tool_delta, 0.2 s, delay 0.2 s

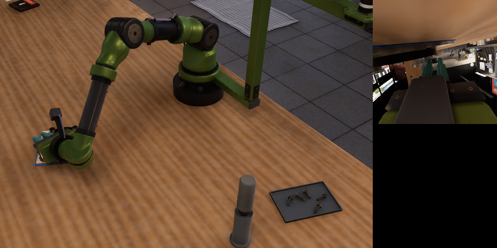R -392 755 859, -66 37 65, -71 0 -71, 15. Camera 802, 0 63 78, 100 0 0

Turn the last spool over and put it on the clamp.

R508499505500500500494
